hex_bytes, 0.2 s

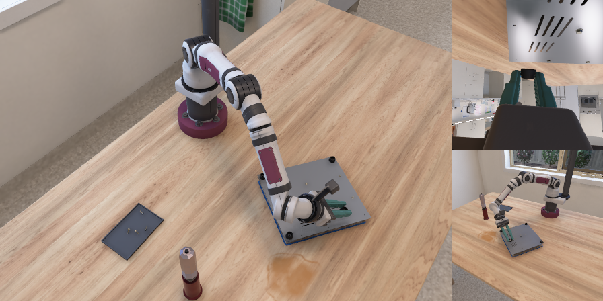R 323 905 542, 74 58 34, -36 -8 93, 18. Camera 986, 1 77 63, 100 -1 0

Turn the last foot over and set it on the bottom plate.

7547869B98225FA780FF4
